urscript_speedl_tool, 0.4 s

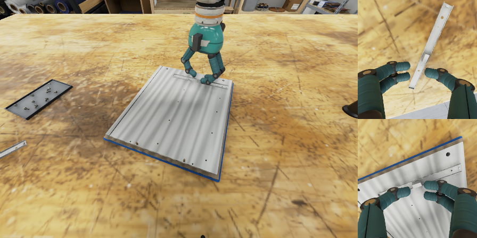R 65 240 325, 1 100 -1, 79 -2 -62, 24, tips 0 -21 130, 12 20 130, -12 19 130. L -460 252 42, -1 100 -1, 87 0 -49, 26, tips 0 22 130, 12 -21 130, -12 -21 130. Base. Head 0 55. Camera 270, 0 82 57, 100 0 0

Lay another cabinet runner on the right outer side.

speedl(in_tool([0.000, 0.000, 0.000, 0.00, 0.00, 0.00]), a=5) # right
rq_move(208) # right
set_thumb([0.000, 0.000, 0.000]) # right
set_index([0.000, 0.000, 0.000]) # right
set_middle([0.000, 0.000, 0.000]) # right
speedl(in_tool([0.037, 0.020, 0.001, -0.01, 0.01, -1.52]), a=5) # left
rq_move(216) # left
set_thumb([0.000, -0.010, -0.004]) # left
set_index([0.000, 0.009, -0.003]) # left
set_middle([0.000, 0.009, -0.003]) # left
set_base([0.000, 0.000, 0.000])
set_head([0.00, 0.00])
